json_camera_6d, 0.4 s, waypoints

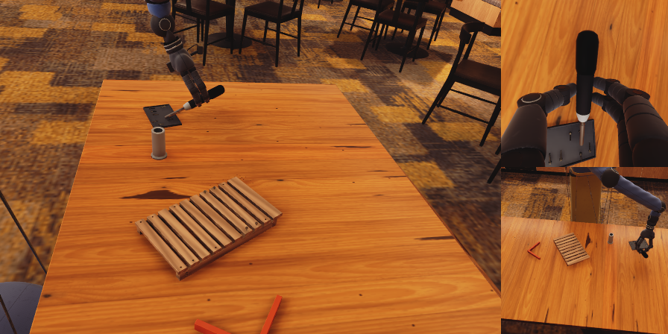R -175 -239 1387, 38 80 47, 34 35 -87, 23, tips 0 -23 176, 15 22 178, -15 22 177. Base. Camera 708, 10 -81 -58
{"arm": {"position": [-0.175, -0.239, 1.387], "rotation": [0.857, -0.496, 0.141, 0.345, 0.347, -0.872], "gripper": 0.023, "thumb": [0.000, -0.023, 0.176], "index": [0.015, 0.022, 0.178], "middle": [-0.015, 0.022, 0.177]}, "base": [0.000, 0.000, 0.000]}

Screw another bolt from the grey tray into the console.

{"arm": {"position": [-0.183, -0.240, 1.383], "rotation": [0.850, -0.504, 0.153, 0.361, 0.345, -0.867], "gripper": 0.008, "thumb": [0.000, -0.001, 0.167], "index": [0.015, 0.003, 0.171], "middle": [-0.015, 0.007, 0.172]}, "base": [0.000, 0.000, 0.000]}
